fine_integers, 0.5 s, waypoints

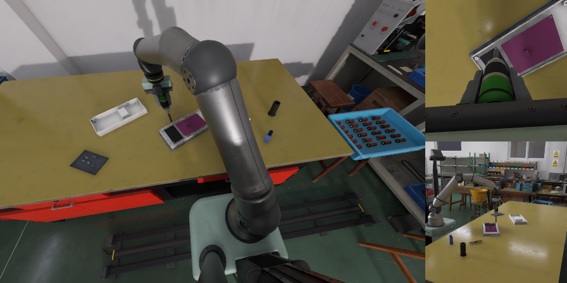R 556 279 187, -1 0 -100, 3 -100 0, 37. Base. Camera 3 139 643, 55 -9 -83, -16 -99 0
55590,27852,18709,31377,523,-196,3709,0,0,0

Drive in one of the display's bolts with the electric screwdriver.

55475,27880,18085,31380,526,-184,2709,1,0,0
